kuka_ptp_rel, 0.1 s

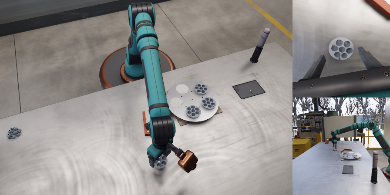R joints -9 27 78 0 74 -40, 908 136 53, 1 0 -100, -76 65 0, 86. Base. Camera 1384 87 1046, -63 -1 -78, -2 100 0

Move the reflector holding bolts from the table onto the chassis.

PTP_REL {A1 0.02, A2 0.18, A3 0.66, A4 0.00, A5 -0.84, A6 -0.02}
